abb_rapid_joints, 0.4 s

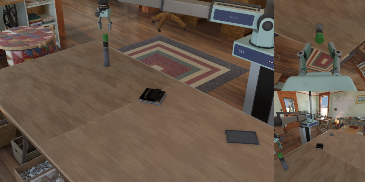R joints 59 95 259 259 0 -94 91, 548 -841 269, 0 -1 -100, 50 -87 1, 56. Torso joints 685. Base. Camera 1782 924 1040, -56 -66 -50, -76 65 -1
MoveAbsJ [59.3,94.8,259.3,259.3,0.1,-94.4,90.9], vmax, fine, tool0;
g_MoveTo 56.1;
Set_torso [685.0];
Set_base [0.0,0.0,0.0];

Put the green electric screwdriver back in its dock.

Stop;
